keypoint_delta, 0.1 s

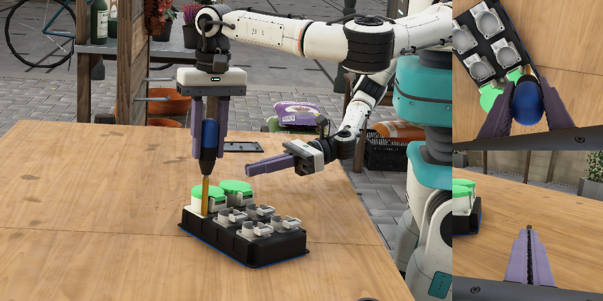R 91 539 1726, -91 18 -38, -39 0 92, 3. L -13 416 1443, 0 100 2, -95 0 -31, 36. Base. Camera 1363, 2 27 96, 100 -6 0

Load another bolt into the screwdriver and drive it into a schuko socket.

R492500497498501504501501496 L500510499536500512468500490 B500500500
